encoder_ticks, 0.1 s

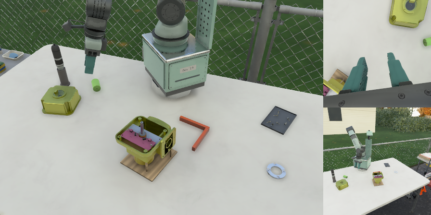R joints 28 27 62 129 119 -40 89, 387 94 269, 28 -7 -96, -21 -98 0, 40. Camera 514 995 810, -32 -69 -65, -91 42 0
2369,2357,2748,3514,3402,1588,3064,40

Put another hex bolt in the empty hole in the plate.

2296,2349,2764,3538,3355,1596,3114,50
